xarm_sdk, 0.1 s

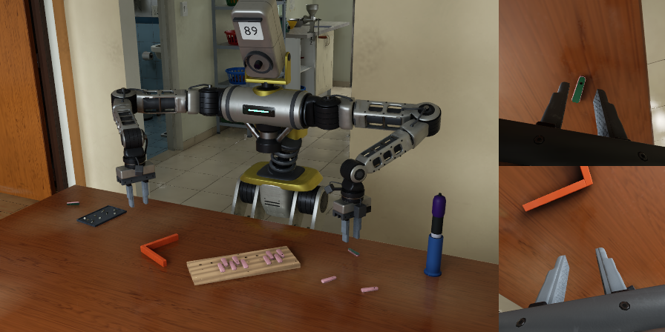R 430 -270 132, -1 0 -100, 87 -50 0, 36. L 227 364 51, 0 0 -100, -87 50 0, 33. Base. Camera 1757 828 829, -84 -44 -33, -46 89 -2
right.set_servo_cartesian([430.0, -270.5, 131.5, -179.7, 0.2, 60.1])
right.set_gripper_position(280)
left.set_servo_cartesian([227.3, 364.2, 50.9, 180.0, 0.2, -119.9])
left.set_gripper_position(254)
base.move(0.0, 0.0, 0.0)

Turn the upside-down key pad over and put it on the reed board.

right.set_servo_cartesian([430.1, -270.4, 131.5, -179.7, 0.2, 60.1])
left.set_servo_cartesian([226.3, 364.0, 34.7, 179.8, 0.0, -121.4])
left.set_gripper_position(231)
base.move(-0.1, 0.0, 0.0)
